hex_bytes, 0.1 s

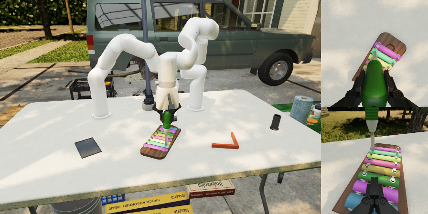R 42 555 988, -11 33 -94, -99 0 12, 0. L 29 420 823, 1 100 -1, -99 0 -17, 35. Camera 1360, 0 41 91, 100 0 0

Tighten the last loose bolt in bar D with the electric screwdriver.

800800800800800800FFF7F68147BE800800800FFF
